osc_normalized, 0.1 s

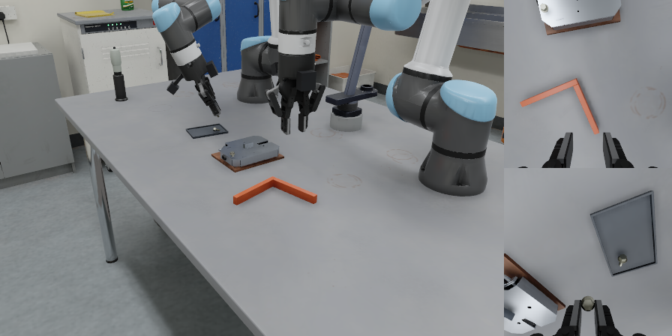R 397 -141 103, -37 17 -91, -50 -87 4, 13. L 408 241 171, 0 0 -100, -98 17 0, 31. Camera 982 944 498, -50 -75 -44, -83 55 -1

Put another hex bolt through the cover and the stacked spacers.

[-0.024, 0.076, 0.005, -0.048, -0.107, 0.009, 0.99, 0.000, 0.000, 0.000, 0.000, 0.000, 0.000, 0.25]
